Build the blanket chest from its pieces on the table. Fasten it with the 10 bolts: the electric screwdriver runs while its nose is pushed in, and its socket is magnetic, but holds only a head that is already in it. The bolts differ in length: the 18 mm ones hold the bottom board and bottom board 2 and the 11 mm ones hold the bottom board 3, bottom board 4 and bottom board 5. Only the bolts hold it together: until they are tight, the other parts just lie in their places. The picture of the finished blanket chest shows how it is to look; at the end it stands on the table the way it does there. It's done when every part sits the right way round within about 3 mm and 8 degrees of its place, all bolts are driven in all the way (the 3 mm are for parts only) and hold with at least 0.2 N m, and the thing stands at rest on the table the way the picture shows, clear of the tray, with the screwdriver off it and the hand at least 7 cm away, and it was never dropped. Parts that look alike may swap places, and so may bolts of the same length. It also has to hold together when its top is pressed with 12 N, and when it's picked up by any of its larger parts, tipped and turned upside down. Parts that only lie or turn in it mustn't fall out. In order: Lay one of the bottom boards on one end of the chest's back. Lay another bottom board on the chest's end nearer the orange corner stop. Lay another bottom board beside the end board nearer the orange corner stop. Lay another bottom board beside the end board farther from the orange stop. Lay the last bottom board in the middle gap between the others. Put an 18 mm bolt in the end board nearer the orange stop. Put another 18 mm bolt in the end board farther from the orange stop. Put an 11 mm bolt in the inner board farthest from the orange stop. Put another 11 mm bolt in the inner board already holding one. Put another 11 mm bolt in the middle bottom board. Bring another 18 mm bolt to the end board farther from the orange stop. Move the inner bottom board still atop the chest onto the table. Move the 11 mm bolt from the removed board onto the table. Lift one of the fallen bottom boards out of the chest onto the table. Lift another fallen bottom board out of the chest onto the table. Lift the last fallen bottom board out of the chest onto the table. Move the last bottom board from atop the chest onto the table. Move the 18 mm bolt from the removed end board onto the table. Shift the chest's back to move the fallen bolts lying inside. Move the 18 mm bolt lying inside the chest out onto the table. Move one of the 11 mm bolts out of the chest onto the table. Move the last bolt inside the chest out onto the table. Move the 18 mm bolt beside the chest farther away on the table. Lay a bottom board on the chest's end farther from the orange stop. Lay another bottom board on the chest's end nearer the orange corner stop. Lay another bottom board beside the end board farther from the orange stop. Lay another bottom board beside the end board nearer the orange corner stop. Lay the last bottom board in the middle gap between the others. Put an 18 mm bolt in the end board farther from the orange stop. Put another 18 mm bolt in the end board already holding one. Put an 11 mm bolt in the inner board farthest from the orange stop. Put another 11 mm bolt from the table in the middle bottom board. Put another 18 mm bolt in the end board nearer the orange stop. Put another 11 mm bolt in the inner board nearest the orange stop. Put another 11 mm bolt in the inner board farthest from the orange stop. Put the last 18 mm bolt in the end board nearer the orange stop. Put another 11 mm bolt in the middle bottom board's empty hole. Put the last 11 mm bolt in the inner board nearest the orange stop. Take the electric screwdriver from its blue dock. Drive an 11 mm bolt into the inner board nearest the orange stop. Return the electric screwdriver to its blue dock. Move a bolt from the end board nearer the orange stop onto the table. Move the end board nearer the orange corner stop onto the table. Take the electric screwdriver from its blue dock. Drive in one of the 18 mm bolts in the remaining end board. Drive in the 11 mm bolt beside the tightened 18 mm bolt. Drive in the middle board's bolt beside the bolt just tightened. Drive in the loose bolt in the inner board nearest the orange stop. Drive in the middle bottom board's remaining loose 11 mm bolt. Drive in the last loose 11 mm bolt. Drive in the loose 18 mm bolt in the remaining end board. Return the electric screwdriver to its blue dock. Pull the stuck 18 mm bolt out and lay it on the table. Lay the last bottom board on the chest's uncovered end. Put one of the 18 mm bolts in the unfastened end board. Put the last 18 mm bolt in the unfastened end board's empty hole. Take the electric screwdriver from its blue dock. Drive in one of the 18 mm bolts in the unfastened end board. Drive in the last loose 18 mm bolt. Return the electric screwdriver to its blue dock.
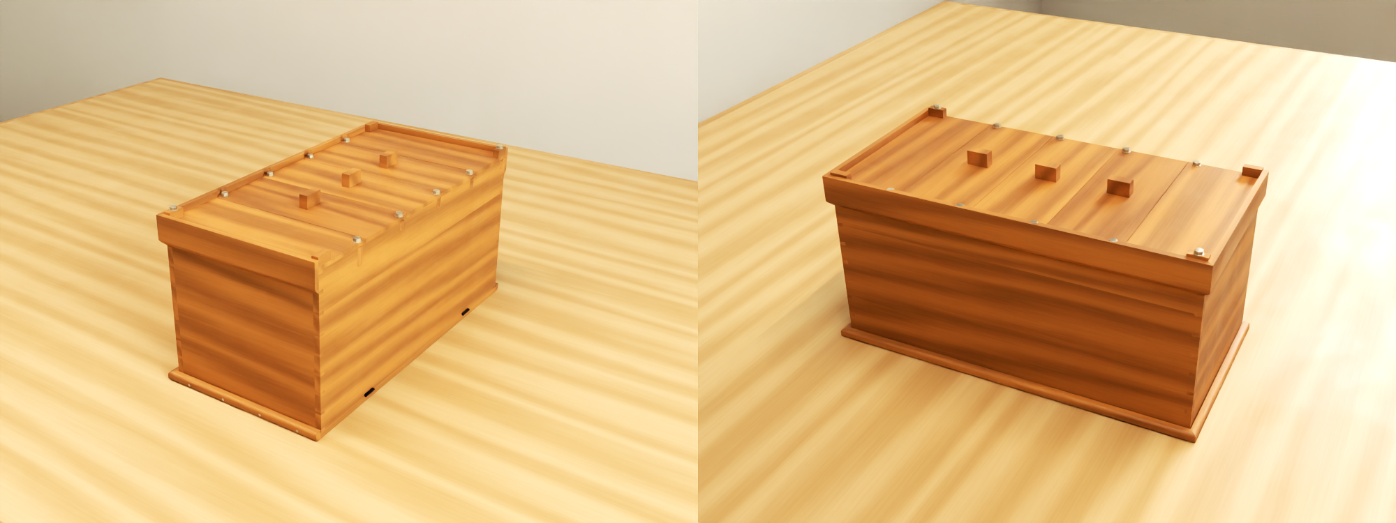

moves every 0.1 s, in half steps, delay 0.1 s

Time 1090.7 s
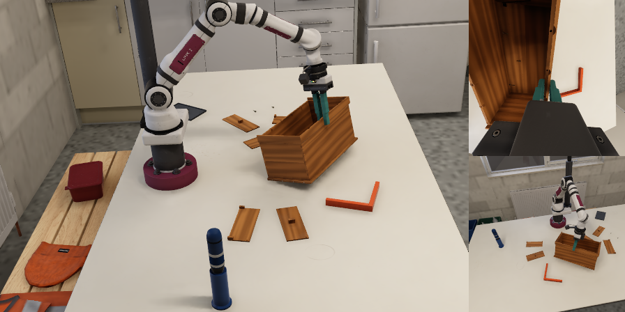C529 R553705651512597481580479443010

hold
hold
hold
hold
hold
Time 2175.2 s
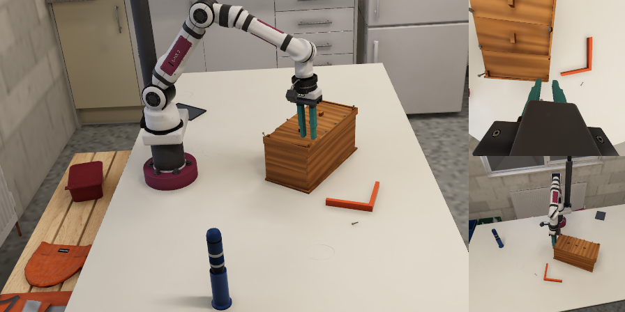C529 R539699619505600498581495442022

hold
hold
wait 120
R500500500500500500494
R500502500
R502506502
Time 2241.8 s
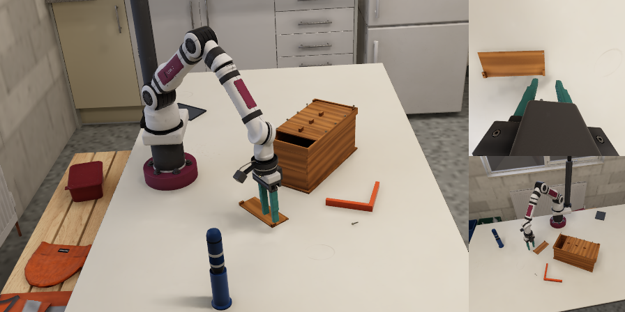C529 R506733575505600498548496412044

R465432440495548486500
R456430434495546486500
R454428432495544486500
R454426430497542486500
R456424426497540486500
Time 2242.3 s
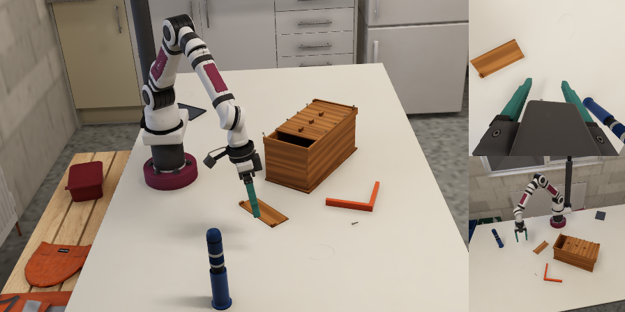C529 R496715559516598490507488401062

R460426424497540486500
R458428424495540486500
R452430427495542486500
R446436425497542484500
R446444423497544482500
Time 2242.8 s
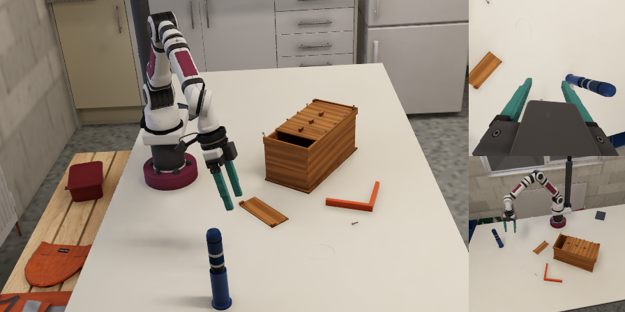C529 R484696540524595480469488406062

R448456421495548482500
R452472423495552480500
R460494428495550478500
R472518435495544480500
R485538447495536484500
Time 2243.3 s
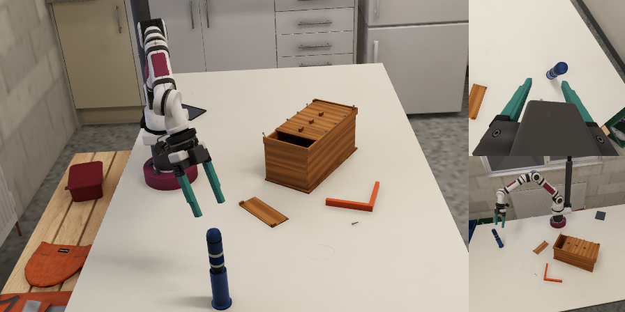C529 R472689521530589466431495428062

R500552458497524488500
R506552468498514494500
R509542479
R509526489
R506512496
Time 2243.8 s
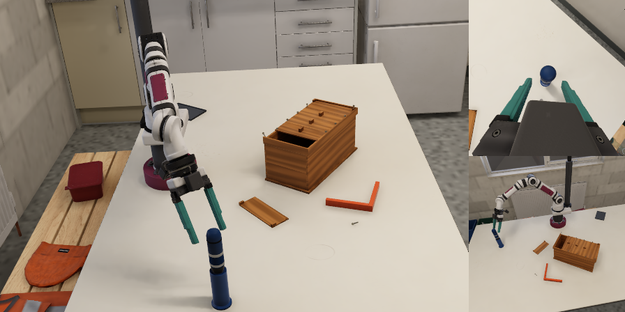C529 R472700512530587461420500440062

hold
hold
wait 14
R500502500500500500488
R502506498
R504512496
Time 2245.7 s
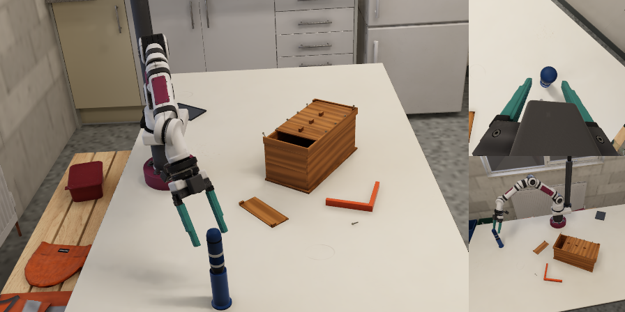C529 R473701512530587460420499439062

R506520492
R509528487
R511536483
R513540481
R513540483
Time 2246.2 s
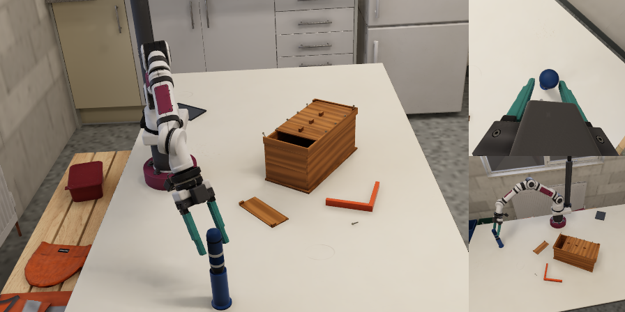C529 R474707509530587460421499439050

R511534485
R507524488
R504514492
hold
R500500498
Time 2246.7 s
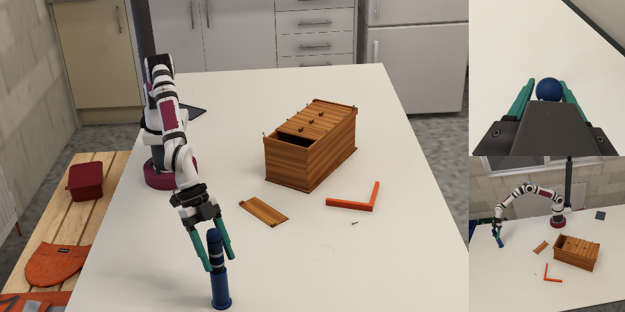C529 R477715506530587460421500439050

hold
R500500500500500500460
R500500500500500500460
R500500500500500500460
R500500500500500500460
R500500500500500500466
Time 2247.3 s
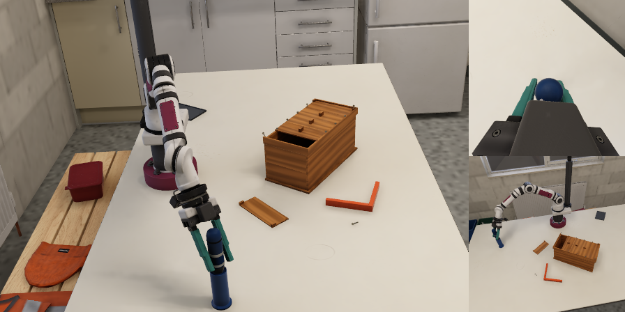C529 R477715506530587460420499439034

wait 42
R500498500
R498488500
R498472502
R500444502
R502422502
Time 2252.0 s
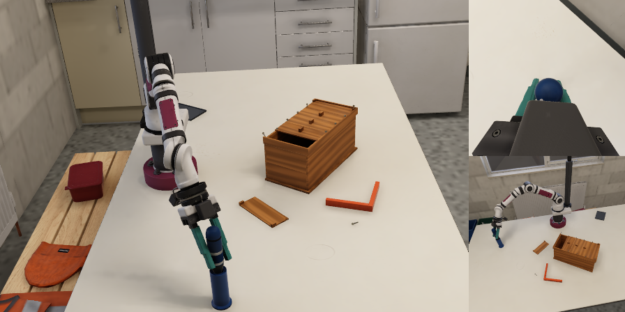C529 R477712506530587460420499439034

R502400502
R504392504
R507398512
R511412521500498500500
R524432541500496500500
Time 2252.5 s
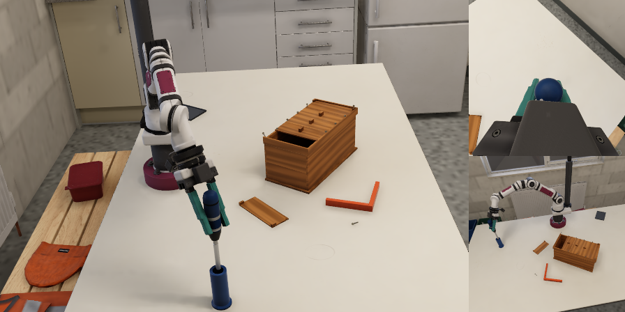C529 R477689507530587460420499439034

R537454560502494500500
R548474577504492500500
R555488589504492502500
R557492593504490502500
R559492595504490502500
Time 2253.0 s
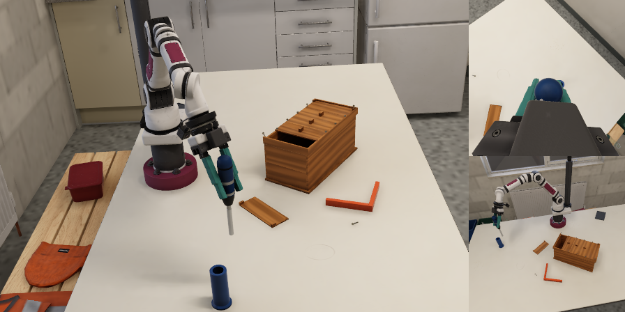C529 R487678523531587462423499436034

R559494595504490502500
R559498595504492502500
R559496597504490500500
R559492599504490500500
R559492597502490502500
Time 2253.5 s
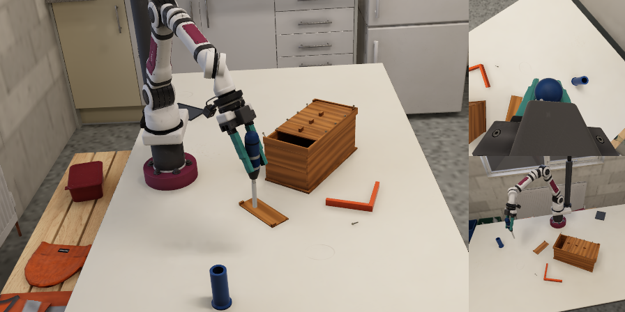C529 R504677550533588467429500429034

R561492597502492502500
R563492595502492500500
R563490591502490500500
R563490593502490500500
R561490595502490500500
